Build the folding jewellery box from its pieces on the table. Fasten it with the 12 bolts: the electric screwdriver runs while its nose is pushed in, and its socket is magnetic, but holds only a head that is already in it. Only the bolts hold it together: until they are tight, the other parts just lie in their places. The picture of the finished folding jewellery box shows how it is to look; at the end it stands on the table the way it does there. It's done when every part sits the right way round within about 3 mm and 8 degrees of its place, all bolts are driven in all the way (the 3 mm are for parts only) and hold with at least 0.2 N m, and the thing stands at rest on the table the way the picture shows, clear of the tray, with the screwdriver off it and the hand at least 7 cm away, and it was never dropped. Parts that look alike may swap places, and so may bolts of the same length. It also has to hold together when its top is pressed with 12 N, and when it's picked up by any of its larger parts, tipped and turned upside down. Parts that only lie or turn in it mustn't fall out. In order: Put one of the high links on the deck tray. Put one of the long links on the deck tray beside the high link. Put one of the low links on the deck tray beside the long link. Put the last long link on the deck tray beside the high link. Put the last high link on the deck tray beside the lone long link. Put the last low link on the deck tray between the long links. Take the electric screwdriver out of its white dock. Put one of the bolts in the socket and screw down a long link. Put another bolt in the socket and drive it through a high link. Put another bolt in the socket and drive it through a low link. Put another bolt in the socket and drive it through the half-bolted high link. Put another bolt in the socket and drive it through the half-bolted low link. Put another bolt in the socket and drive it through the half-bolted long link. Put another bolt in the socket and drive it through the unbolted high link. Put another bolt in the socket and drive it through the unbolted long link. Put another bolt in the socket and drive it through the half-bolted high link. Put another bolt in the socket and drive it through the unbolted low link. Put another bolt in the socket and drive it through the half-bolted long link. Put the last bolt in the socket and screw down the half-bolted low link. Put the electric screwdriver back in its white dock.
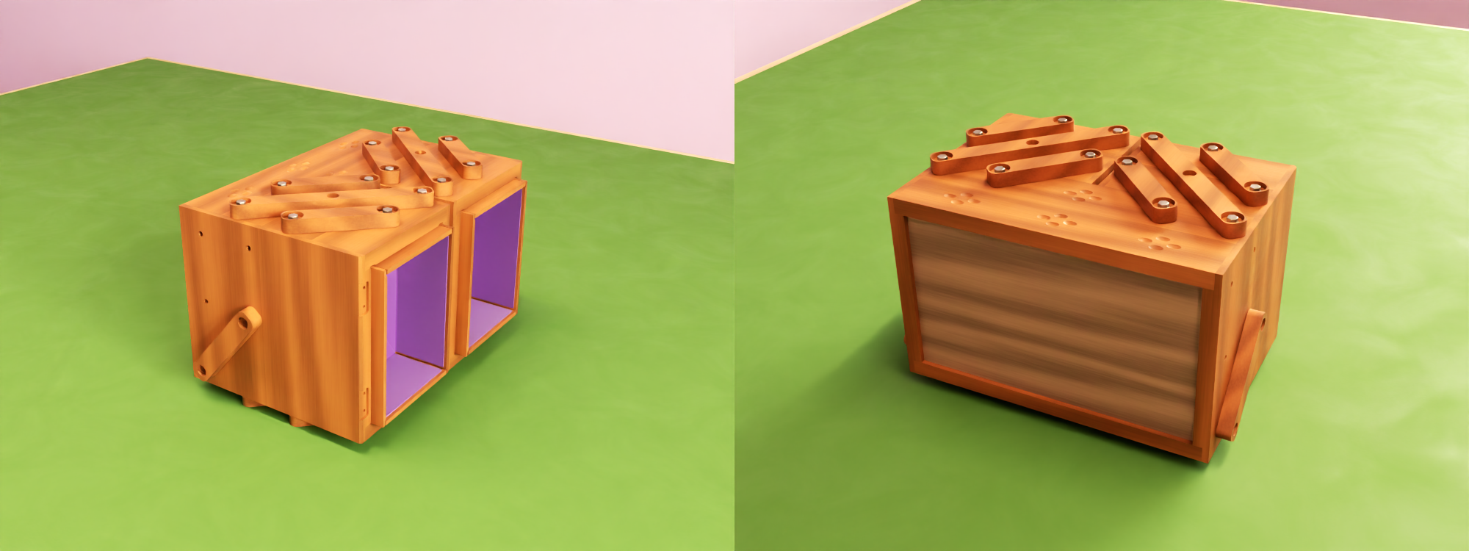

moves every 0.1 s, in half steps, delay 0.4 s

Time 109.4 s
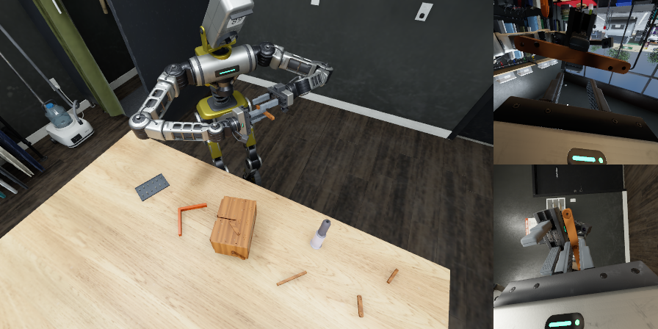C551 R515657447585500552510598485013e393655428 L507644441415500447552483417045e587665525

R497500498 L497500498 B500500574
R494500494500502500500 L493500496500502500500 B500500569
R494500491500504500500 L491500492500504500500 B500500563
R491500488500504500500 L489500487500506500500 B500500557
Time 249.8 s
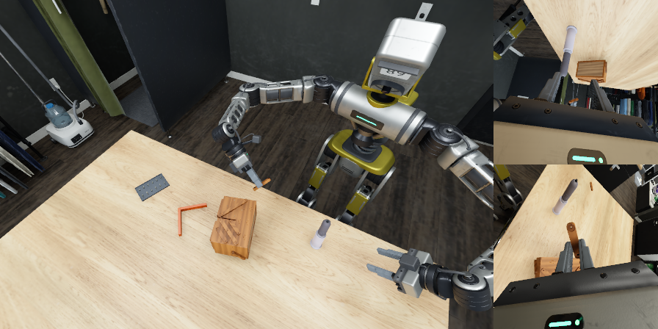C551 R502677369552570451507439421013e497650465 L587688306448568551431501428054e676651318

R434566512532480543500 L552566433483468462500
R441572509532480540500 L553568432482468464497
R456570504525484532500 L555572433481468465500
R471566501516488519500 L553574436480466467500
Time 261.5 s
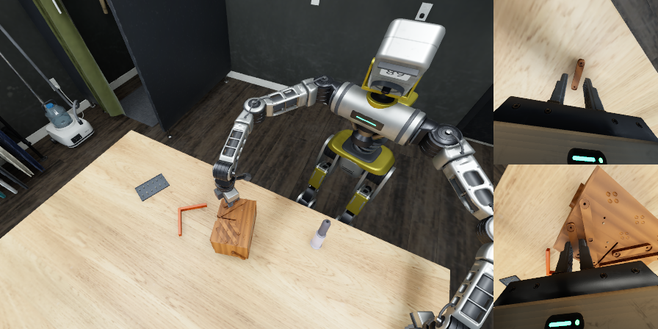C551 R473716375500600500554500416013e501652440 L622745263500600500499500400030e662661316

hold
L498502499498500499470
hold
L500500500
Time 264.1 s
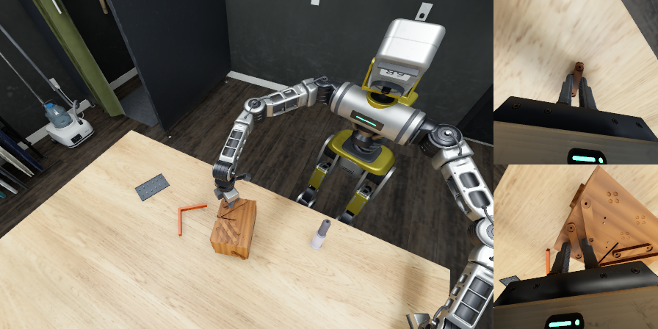C551 R473717375500600500554500416026e502652440 L622750263500600500498500400013e659664316

R500476500e499480502 L465424551517496515500
R507456500495502497504 L456428565521494520500
R518434501491506492507 L449430572523494523500
R536428503483514478500 L446432577528494524500
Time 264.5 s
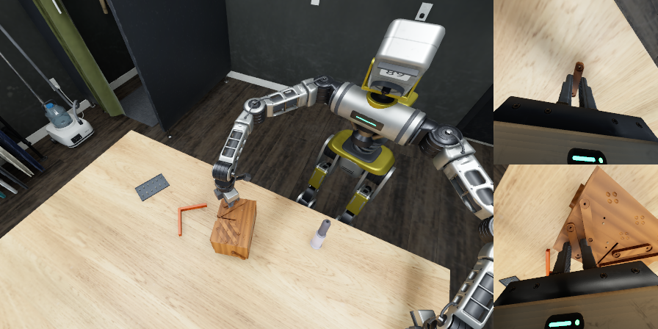C551 R473716375501600500554500416019e502652440 L619738265498600503499503400013e664659316

R554430500472524465505 L446434577528494524500
R567440501468528457500 L445434579528494524500
R573446502467526454506 L445434579528494524500
R581450502469526451500 L446438577529494522500
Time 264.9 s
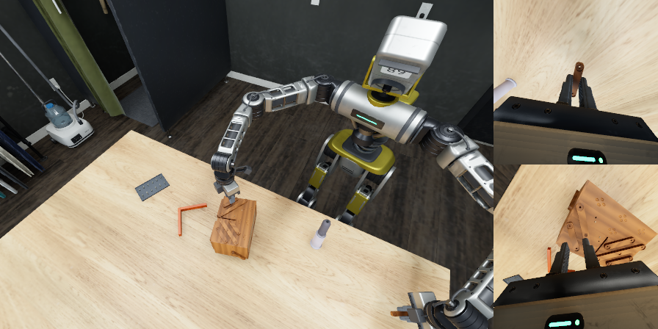C551 R476705375505600495551493414026e500647443 L609722279482597517501518402013e671652317

R585452502472526450505 L447440576529496522500
R585454502473522448500 L446440577529496522500
R583454498475520445500 L444440581528494524500
R582456496476520443500 L443444583529494522500
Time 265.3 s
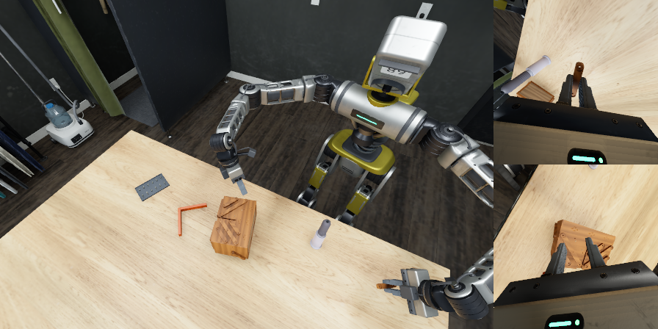C551 R491692375533589468525460412037e497648458 L598708297465587535501537407013e676650318

R582458496477518442500e509524550 L444448581529496522500
R582460496479514443500 L444448581529496522500e495504497
R584462492480510441505 L445446579529496522500
R584466485481508442500 L447442580529496522500
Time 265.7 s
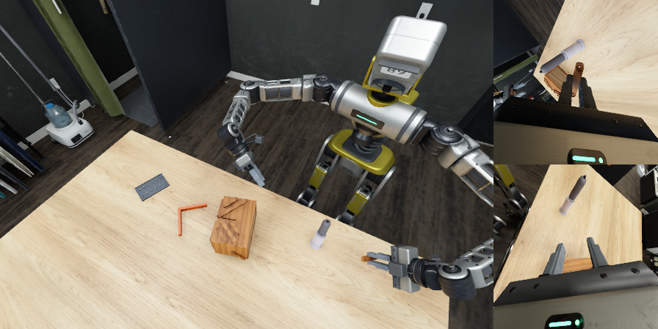C551 R509681376556563446491440420042e498653473 L585694314449571550496556417013e678650319

R579472478482506445500 L449442581530498520500
R571482471484502457500 L450442579530498520500
R561490464490500473505e504532470 L449444577529498522500
R543496468496500488497 L449448572527498521500
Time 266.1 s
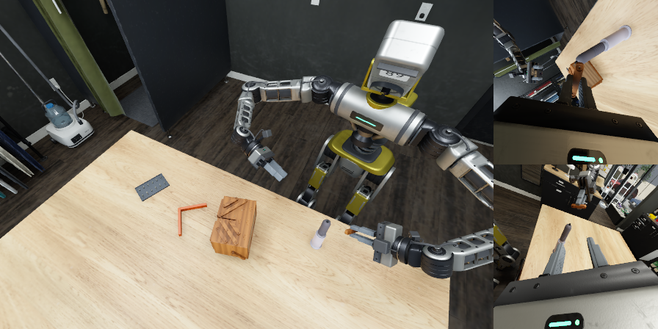C551 R527673374569526433456441432042e500660482 L573683332438549561488571430013e677652318

R528500477 L449450572528498519500
R514502488 L455456566526498518500
L464460553521498515500
L475468538514500511500
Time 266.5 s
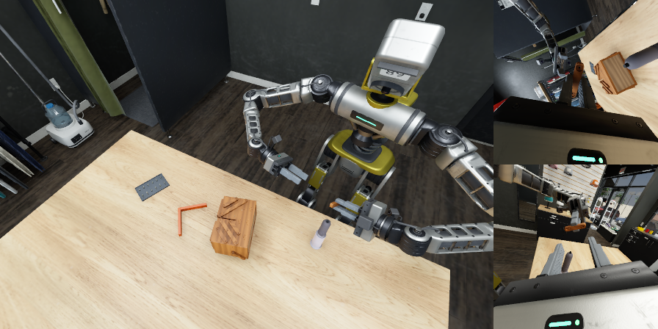C551 R542669368572500430440449438044e502669479 L561670349431525568477582447013e672654317

L483478525509500508500
L492488514507500504500
hold
hold
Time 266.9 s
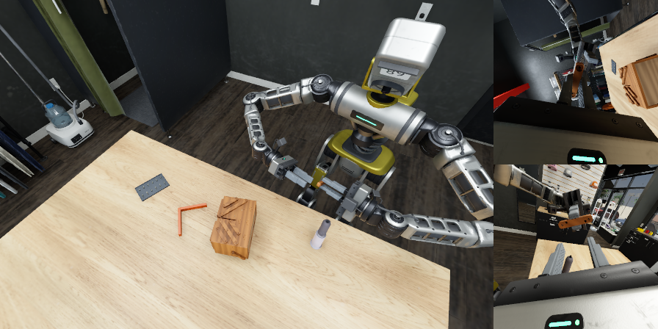C551 R545669366572499430439449438044e501670476 L552661362429504570467586462013e664659316

hold
hold
hold
hold
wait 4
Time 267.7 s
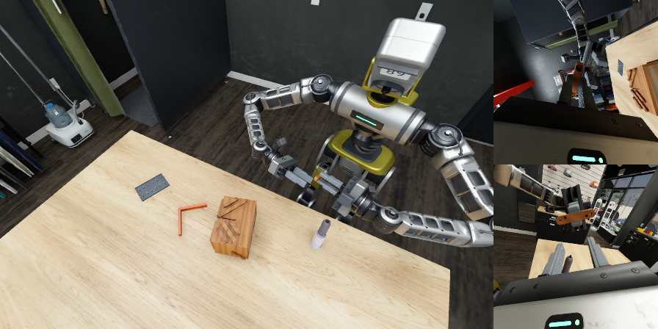C551 R545669366572500430440449438044e501670476 L551658365429499570465587465013e661662316

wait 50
R499500502 L497500501 B500500497
R495500504500502500500 L495500504500502500500 B500500491
R489500510500504500500 L489500510500504500500 B500500483
R486500515500506500500 L486500515500506500500 B500500474
R486502520500506500500 L485500517498506499500 B500500467
R486500520500506500500 L484500518498506499500 B500500460
R486500520500508500500 L487500518500506500500 B500500453
R488500521500506500500 L487500518500506500500 B500500447
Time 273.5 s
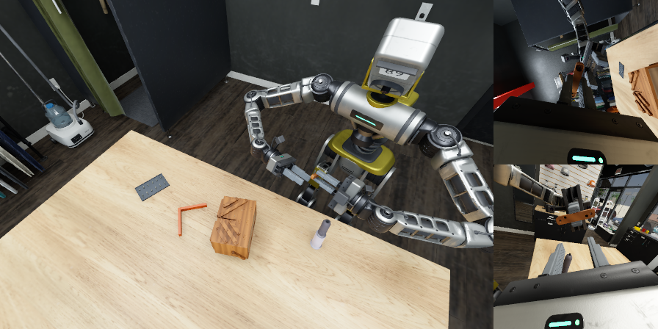C551 R542669369569500427437449441044e503670481 L548658367432499573463587467013e656662315

R490500520500506500500 L489500519500506500500 B500500441
R491500518 L491500518500506500500 B500500436
R492500516500504500500 L492500516500504500500e481510507 B500500431
R493500515500506500500 L494500513500504500500 B500500427
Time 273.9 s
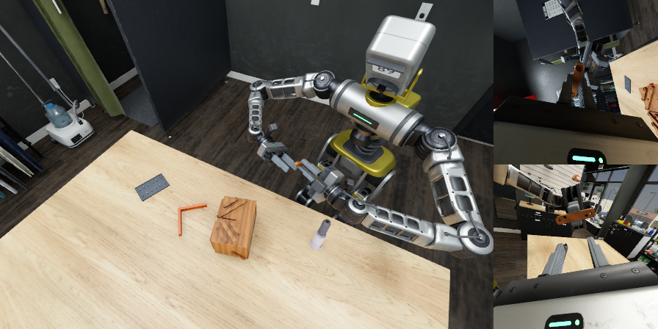C551 R531669383555500416428449453044e511669500 L537658381445500584458587473013e635662312

R497500512 L497500512 B500500424
R498500511500502500500 L497500512500502500500 B500500422
R499500509498502499500 L498500511500502500500 B500500420
R499500509 L499498506500502500500 B500500418
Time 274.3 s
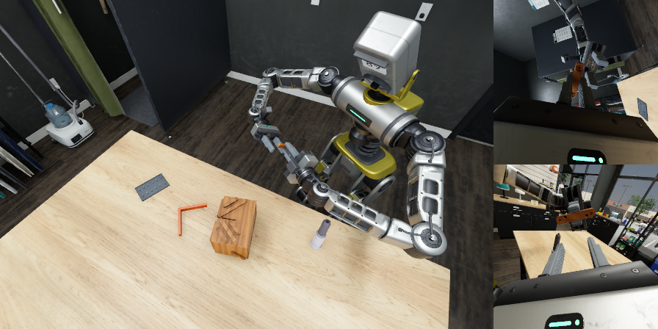C551 R521669405534500406419449471044e528667525 L526658402466500594453587483013e606663313

R500500507500502500500 L500498504500502500500 B500500418
L501500503 B500500418
B500500420
R499500497 B500500422
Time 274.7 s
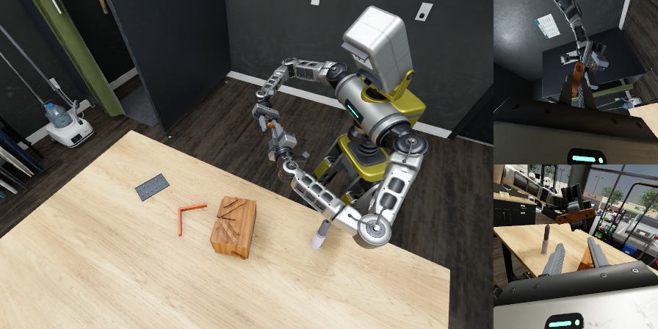C551 R517669432508500400414450493044e554667546 L521658428492500600450587497013e575663321

R499500495 L500500496 B500500424
R498500492500498500500 L498500492500498500500 B500500427
R498500492500496500500 L496500491500496500500 B500500432
R496500488500496500500 L496500488500496500500 B500500437
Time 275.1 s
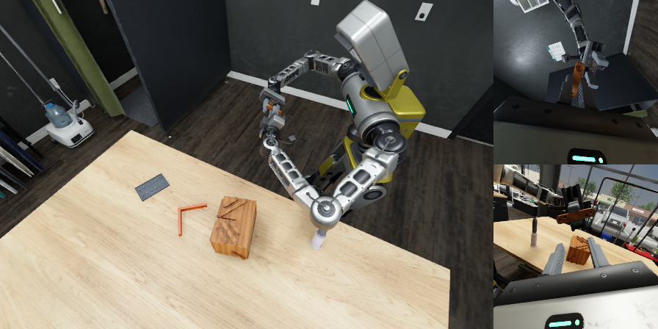C551 R520669459482500402415450516044e585666559 L522658454518500598451587510013e547663337

R494500487500496500500 L494500487500496500500 B500500442
R492500486500496500500 L494500487500496500500 B500500448
R490500485500496500500 L493500484500496500500 B500500454
R490500482500494500500 L490500482500494500500 B500500461
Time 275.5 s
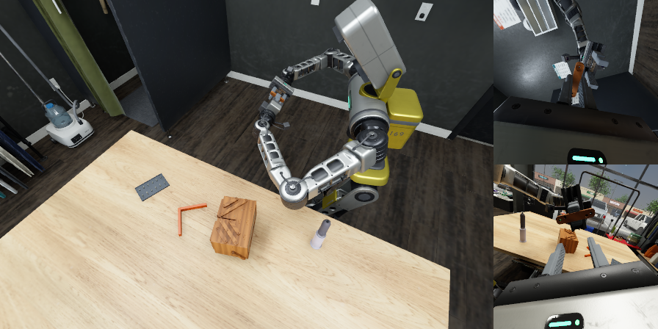C551 R527669480462500408420450533044e612667564 L528658474539500592454587520013e528663354

R490500482500494500500 L490500482500494500500 B500500468
R488500481500494500500 L488500481500494500500 B500500476
R486500480500494500500 L488500481500494500500 B500500484
R485500479500494500500e471498499 L487500478500494500500 B500500492
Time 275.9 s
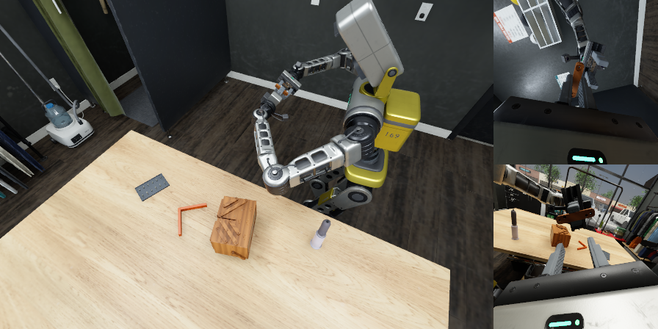C551 R533669492450500414425450544044e629668563 L534658486551500586457587525013e517663367

R486500480500494500500 L487500478500492500500 B502500497
R490498482500494500500 L490500482 B507500500
R493500489 L492500490500496500500 B515500500
R493502496500498500500 L495500497 B523500500
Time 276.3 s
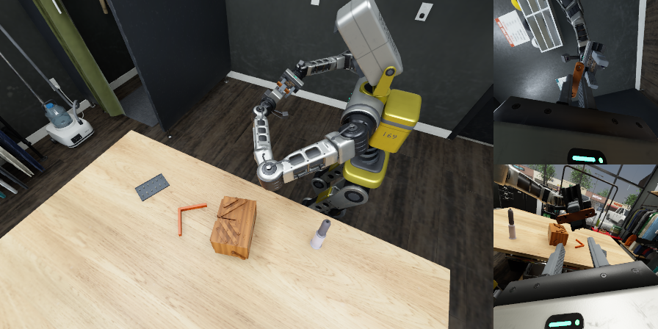C551 R535669494447499415427450546044e633670561 L535658488553500585458587527013e513663370

B531500499
B538500499
B545500499
R497500501 L497502501 B551500500
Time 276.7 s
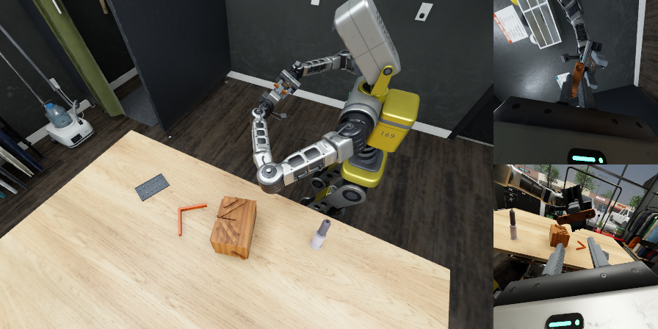C551 R530669492450499413425449543044e626670562 L531658486550500587457587525013e512662367

B556500500
B560500499
B563500499
R501500503 B566500499
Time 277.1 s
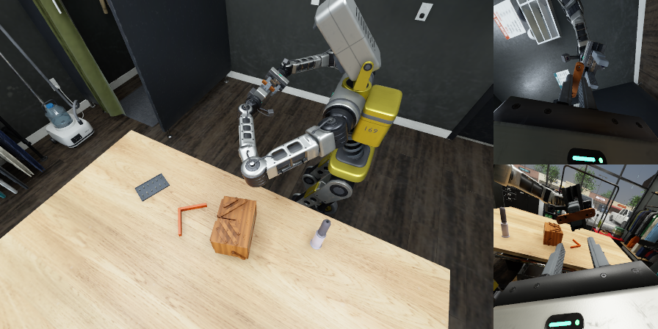C551 R516669500451499413425449543044e612670570 L517658494550500587457587525013e498662375

B568500499
B570500499
L502500501 B570500499
B569500499
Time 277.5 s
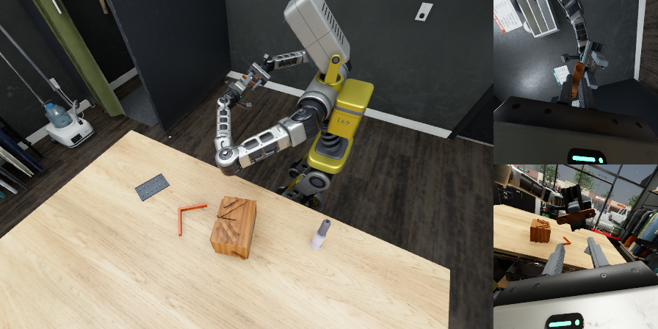C551 R493669513450499413425449543044e589670583 L494658507550500587457587525013e475662388

B567500499
R501500498 B565500499
B561500499
B557500499
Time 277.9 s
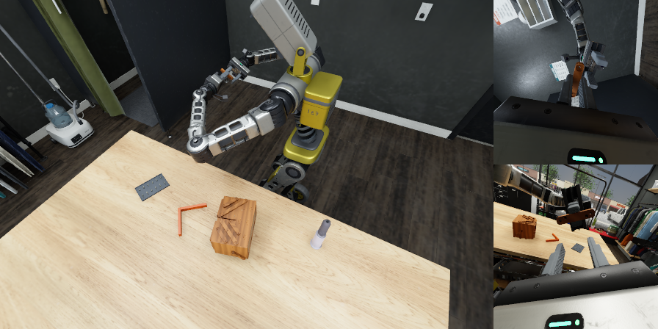C551 R466669529450499413425450543044e563670598 L467658523550500587457587525013e448662404

B552500499
B546500500
L499498497 B540500500
B533500500
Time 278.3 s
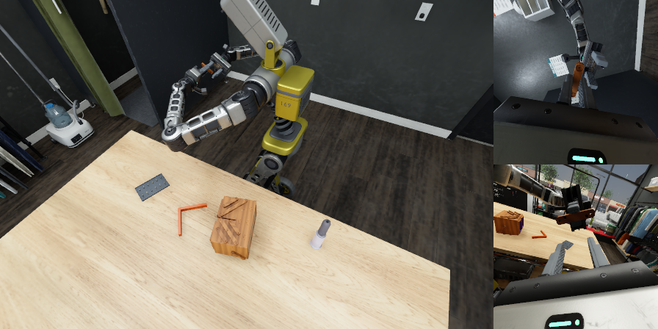C551 R442669543450499413425450544044e538670612 L442658537550500586457587525013e422662418

R501500498 B526500499
L502500501 B518500499
L503500499 B510500500
R501498498
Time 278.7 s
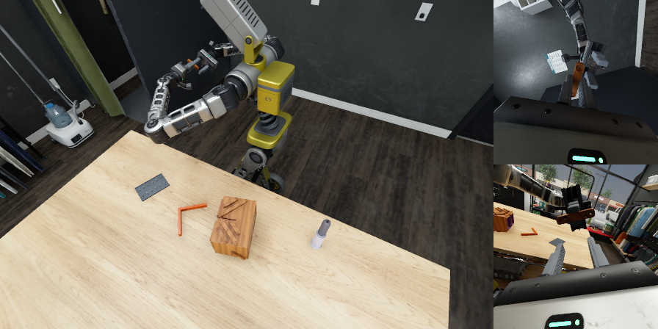C551 R423669554450499414425450544044e520670623 L424658548550500586457587525013e404662429

R499498497 L500498496 B500500504
R497500493500498500500 L497500493500498500500 B500500510
R493500489500496500500 L492500490500496500500 B500500517
R490500485500494500500 L490500485500494500500 B500500523
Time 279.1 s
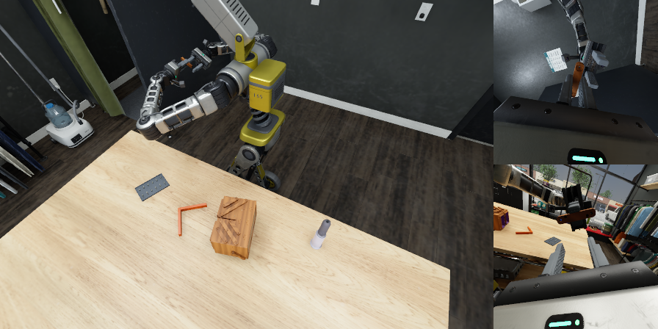C551 R416669558450499414426450544044e513670627 L416658552551500586457587525013e397662433

R491500483500494500500 L491500483500494500500 B500500528
R491500483500496500500 L493500484500496500500 B501500533
R492500486501496498500 L492500486500496500500 B501500539
R492500486501494498500 L493500484500494500500 B500500544
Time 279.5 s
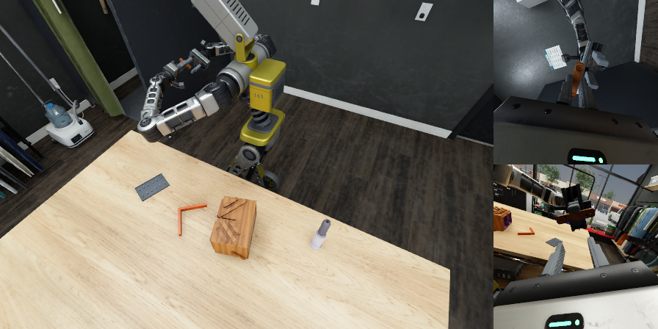C551 R414669554453499411424450541044e507670627 L415658548547500588456587523013e399662428

R493500484500494500500 L494500482 B500500549
R494500482 L498500485502496501500 B500500554
R495500485500496500500 L495500485500496500500 B500500558
R498498485500496500500 L497500486501496498500 B500500562
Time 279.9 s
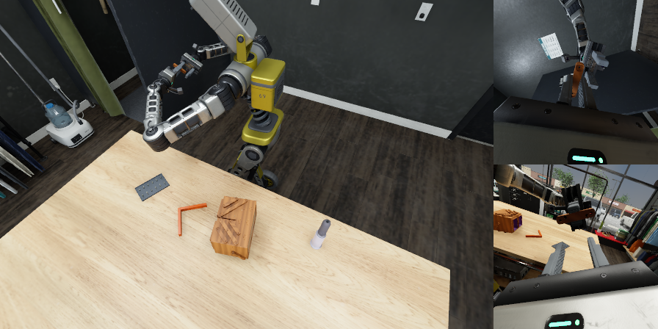C551 R407669541466500406419450529044e490671625 L409658536534500594453587517013e410661414

R498500485500496500500 L499500486500496500500 B500500566
R498500487500496500500 L499500486500496500500 B500500570
R500500488 L500500488500496500500 B500500573
R500500488500498500500 L500500488 B500500576
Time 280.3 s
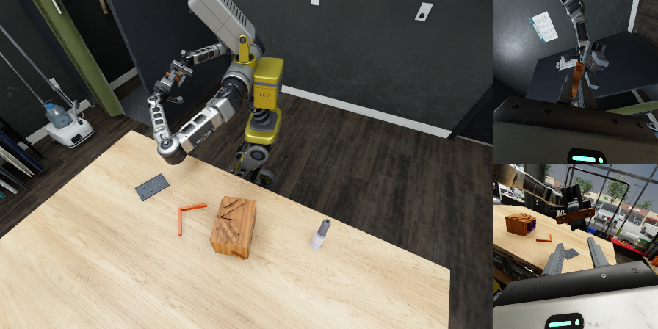C551 R401669522486500401414450512044e467671619 L404658516515500599451587507013e428660397

R500500488500498500500 L501500491500498500500 B500500579
R501500491500498500500 L501500491500498500500 B500500581
R501500494500498500500 L501500494500498500500 B500500582
R503500495 L502500497500498500500 B500500583
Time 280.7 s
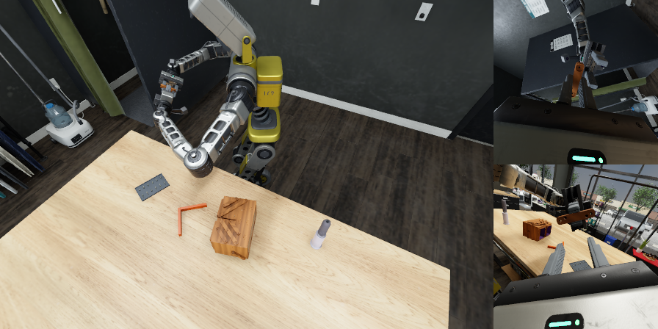C551 R400669497510499401414450492044e441672607 L404658492490500600450587495013e455660382

R502500497 L502500497 B500500583
R502500497500498500500 B500500584
L501500498 B500500584
B500500584
